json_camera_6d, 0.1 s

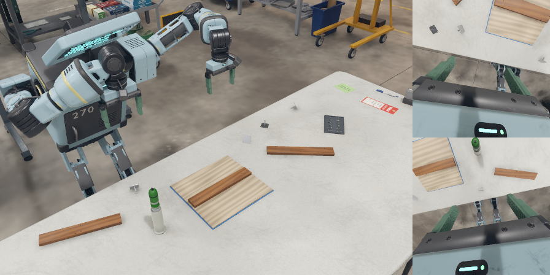R -274 -66 1265, 5 80 60, -79 40 -47, 110. L 61 -215 1584, 4 80 60, -79 40 -47, 110. Base. Camera 1122, -4 -80 -60
{"right": {"position": [-0.274, -0.066, 1.265], "rotation": [0.613, 0.453, -0.647, -0.789, 0.398, -0.468], "gripper": 0.110}, "left": {"position": [0.061, -0.215, 1.584], "rotation": [0.615, 0.452, -0.647, -0.788, 0.398, -0.471], "gripper": 0.110}, "base": [0.000, 0.000, 0.000]}

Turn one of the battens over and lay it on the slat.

{"right": {"position": [-0.274, -0.066, 1.265], "rotation": [0.613, 0.453, -0.647, -0.789, 0.399, -0.468], "gripper": 0.110}, "left": {"position": [0.057, -0.204, 1.590], "rotation": [0.593, 0.434, -0.679, -0.805, 0.349, -0.480], "gripper": 0.110}, "base": [0.000, 0.000, 0.000]}
